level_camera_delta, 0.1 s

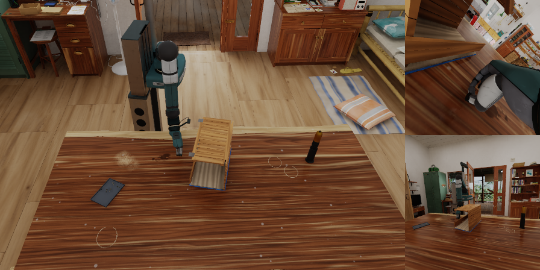R -113 1273 1183, 5 99 -12, 13 -13 -98, 0, tips 18 39 107, 19 52 108, 6 44 72. Base. Camera 1282, 1 69 73, 100 -1 0

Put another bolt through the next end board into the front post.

R500495500500500500501t500501499i500498499m500500500
